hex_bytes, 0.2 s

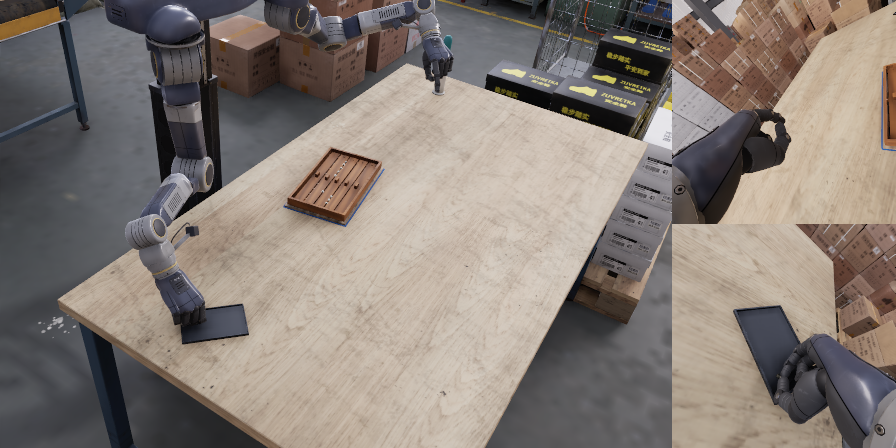R -258 1114 1015, -4 100 4, 76 5 -65, 0, tips 18 39 106, 19 52 108, 6 44 66, -10 42 58, -22 41 53. L 354 863 1792, 7 97 -23, -29 24 92, 0, tips 33 -78 94, 29 -110 121, 6 -41 64, -10 -38 58, -22 -38 55. Base. Camera 1115, 4 62 78, 100 -7 0

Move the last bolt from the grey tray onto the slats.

7FB7F97BF800800800FE78008008008008008008008008008008008008008008008037FC7FF800800800FFF800800800800800800800800800800800800800800800800800800
